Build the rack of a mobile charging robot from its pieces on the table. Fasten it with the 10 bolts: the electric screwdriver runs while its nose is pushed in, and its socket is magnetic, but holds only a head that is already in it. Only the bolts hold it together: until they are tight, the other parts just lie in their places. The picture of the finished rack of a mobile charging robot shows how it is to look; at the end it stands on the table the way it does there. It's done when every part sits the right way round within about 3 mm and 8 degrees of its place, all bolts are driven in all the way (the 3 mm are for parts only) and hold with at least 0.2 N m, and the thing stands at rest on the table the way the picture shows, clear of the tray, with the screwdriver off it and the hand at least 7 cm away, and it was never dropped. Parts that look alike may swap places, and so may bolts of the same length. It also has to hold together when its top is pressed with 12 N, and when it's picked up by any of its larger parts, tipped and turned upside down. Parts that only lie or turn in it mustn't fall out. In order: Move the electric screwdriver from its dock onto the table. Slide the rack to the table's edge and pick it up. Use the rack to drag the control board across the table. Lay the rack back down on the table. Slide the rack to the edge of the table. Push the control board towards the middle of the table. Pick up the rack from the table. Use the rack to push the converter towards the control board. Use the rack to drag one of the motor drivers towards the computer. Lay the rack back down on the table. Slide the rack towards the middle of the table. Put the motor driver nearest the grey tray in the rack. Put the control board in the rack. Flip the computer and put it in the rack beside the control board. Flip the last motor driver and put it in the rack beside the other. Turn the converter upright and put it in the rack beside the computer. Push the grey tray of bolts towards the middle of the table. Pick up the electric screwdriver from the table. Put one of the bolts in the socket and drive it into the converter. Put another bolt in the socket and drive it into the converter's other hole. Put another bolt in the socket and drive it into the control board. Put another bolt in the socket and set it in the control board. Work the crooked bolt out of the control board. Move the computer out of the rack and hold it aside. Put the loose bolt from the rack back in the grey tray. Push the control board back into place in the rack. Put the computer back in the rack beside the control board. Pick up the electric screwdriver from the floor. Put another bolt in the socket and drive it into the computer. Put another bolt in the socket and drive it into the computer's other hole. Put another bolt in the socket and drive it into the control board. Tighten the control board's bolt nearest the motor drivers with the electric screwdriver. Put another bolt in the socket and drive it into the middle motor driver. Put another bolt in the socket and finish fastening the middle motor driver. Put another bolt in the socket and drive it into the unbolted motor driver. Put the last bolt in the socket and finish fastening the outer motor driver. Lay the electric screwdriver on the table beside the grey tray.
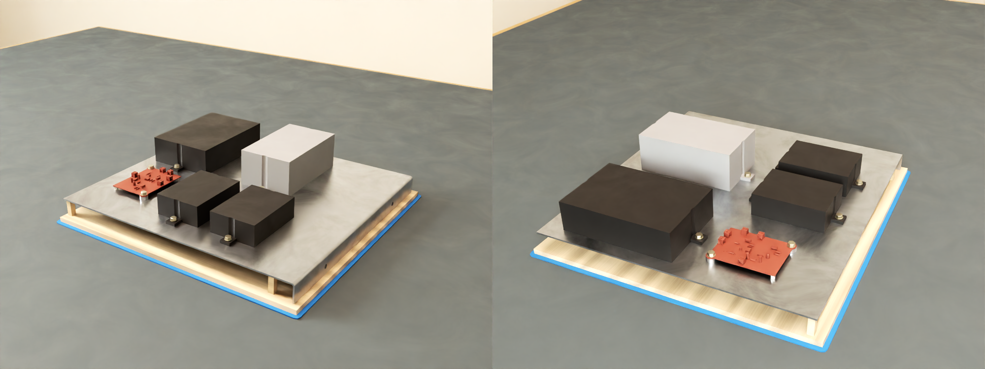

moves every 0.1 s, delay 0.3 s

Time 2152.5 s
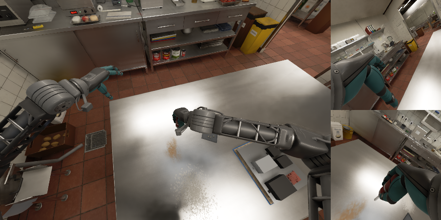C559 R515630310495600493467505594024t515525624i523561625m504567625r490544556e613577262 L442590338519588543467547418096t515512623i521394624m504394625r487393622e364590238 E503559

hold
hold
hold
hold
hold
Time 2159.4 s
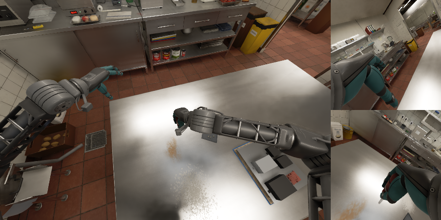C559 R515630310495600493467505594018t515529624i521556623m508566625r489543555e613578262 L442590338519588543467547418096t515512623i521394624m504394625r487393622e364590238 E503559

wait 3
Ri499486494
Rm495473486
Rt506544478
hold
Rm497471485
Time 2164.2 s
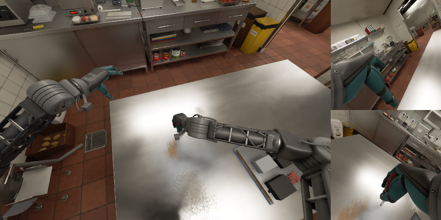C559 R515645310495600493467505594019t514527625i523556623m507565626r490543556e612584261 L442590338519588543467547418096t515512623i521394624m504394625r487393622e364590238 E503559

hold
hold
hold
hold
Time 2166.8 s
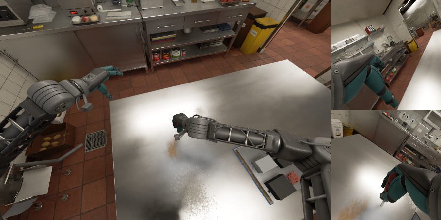C559 R515645310495600493467505594018t515527625i523556623m507564626r490543556e612584261 L442590338519588543467547418096t515512623i521394624m504394625r487393622e364590238 E503559

hold
hold
hold
hold
hold
hold
hold
hold
hold
hold
hold
hold
hold
hold
hold
hold
hold
Rt499509498
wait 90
R501498500m499491496
R504497501500500503500t499508498i500501501
R508496501500500507500t499507498m499492497
R511497501499500509500t499506498i500501501
R511497500499500509500m500493497r500499501
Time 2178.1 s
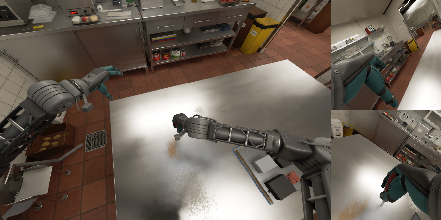C559 R515645310495600493467505594018t515527625i523556623m506565626r490543556e612584261 L442590338519588543467547418096t515512623i521394624m504394625r487393622e364590238 E503559

R511497500500501509500
R511497501500501509500t499506499r500499502
R512498501500500509500i500501500
R512498501499500509500
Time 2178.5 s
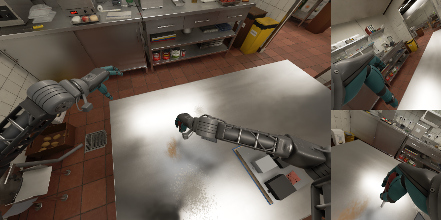C559 R519644310483598492467501594019t515527624i523557625m506564626r490543556e618584255 L442590338519588543467547418096t515512623i521394624m504394625r487393622e364590238 E503559

R512499501499500509500
R512499501500500509500
R511499501500500508500
R509499500500501507500r500500501
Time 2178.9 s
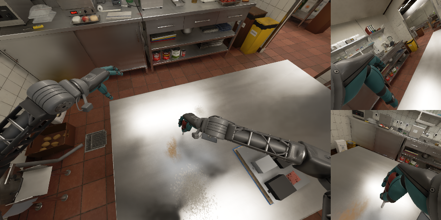C559 R523643310470595492467498594019t515527625i523558625m507564626r490542558e624584248 L442590338519588543467547418096t515512623i521394624m504394625r487393622e364590238 E503559

R506500501
hold
R500500500
hold
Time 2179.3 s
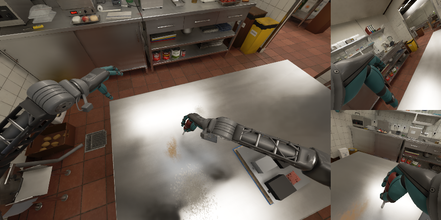C559 R526643310460591492468494595019t515527625i523558625m507564626r490542558e628584242 L442590338519588543467547418096t515512623i521394624m504394625r487393622e364590238 E503559

hold
hold
hold
hold
hold
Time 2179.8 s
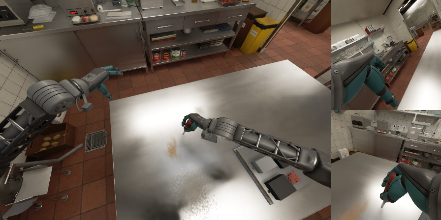C559 R527643310459591492468494595019t515527625i523558625m507564626r490542558e629584241 L442590338519588543467547418096t515512623i521394624m504394625r487393622e364590238 E503559

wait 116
Rt499504499m500496498
Rt500501500m500499500
R500501500t500499500i500501500m500501500
Rt500496500i500504500m500503500
Rt500495499i500507500m500505499
R500500500t499493499i500511500m500507499r500498503
Rt500497500i500509501m500504500r500499505
Rt500500501r500499505
Rt500502500r500500504
Rr500499503
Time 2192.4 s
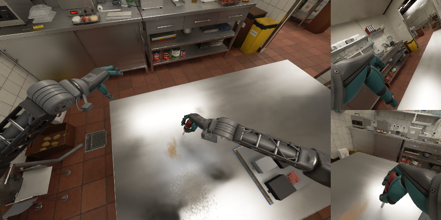C559 R527643310460591492468494595031t515522624i523565625m507570625r490542559e629584241 L442590338519588543467547418096t515512623i521394624m504394625r487393622e364590238 E503559

Rt500501500i501501500
R501500500500500497500
R501499501500500495500
R501499501500499493500
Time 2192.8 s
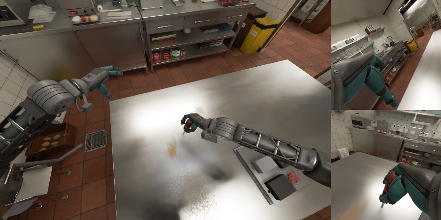C559 R527643310460591492468494595034t515522624i523571626m507572626r490540565e629584241 L442590338519588543467547418096t515512623i521394624m504394625r487393622e364590238 E503559

R501499501500499493500
R501500500500500492500
R501500500501500492500
R501500500501500493500
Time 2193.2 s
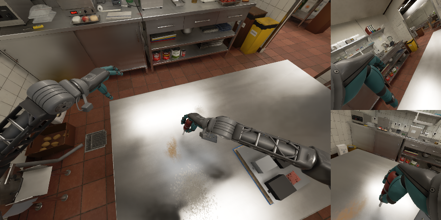C559 R527643311466594492467497594034t515522625i524571626m507572626r490540566e628583242 L442590338519588543467547418096t515512623i521394624m504394625r487393622e364590238 E503559

R501500501500500493500e496495508
R501500501500500493500
R501500501500500492500
R501500500500500492500
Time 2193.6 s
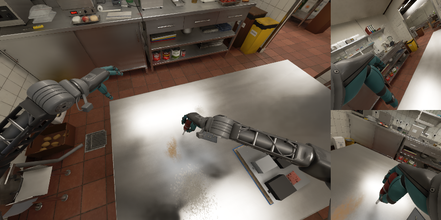C559 R528643311476597493467499594034t515522625i524571626m507572626r490540566e626583245 L442590338519588543467547418096t515512623i521394624m504394625r487393622e364590238 E503559

R500500500500499493500
R500500500500499493500
R501500501500500494500
hold
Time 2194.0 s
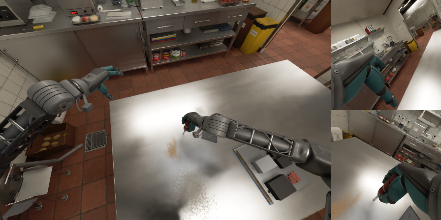C559 R529643311487599493467503594034t515522625i524571626m507572626r490540566e624581248 L442590338519588543467547418096t515512623i521394624m504394625r487393622e364590238 E503559

hold
hold
hold
hold
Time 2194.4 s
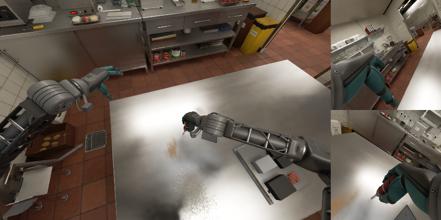C559 R530643311493599493467505594034t515522625i524571626m507572626r490540566e622581251 L442590338519588543467547418096t515512623i521394624m504394625r487393622e364590237 E503559

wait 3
R500501500
hold
R500502499
hold
R500502500
R500502500
R499502500
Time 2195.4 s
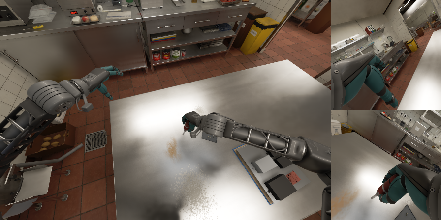C559 R530644311493599493467505594034t515522625i524571626m507572626r490540566e622581251 L442590338519588543467547418096t515512623i521394624m504394625r487393622e364590237 E503559

R499502500
R500502500500500499500
R500500500500500500500
hold
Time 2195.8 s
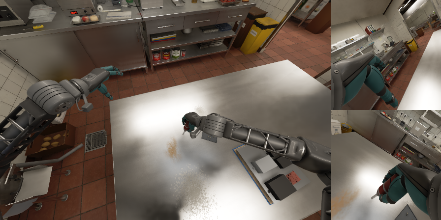C559 R529644311493599493467505594034t515522625i524571626m507572626r490540566e622581251 L442590338519588543467547418096t515512623i521394624m504394625r487393622e364590237 E503559

hold
hold
hold
hold
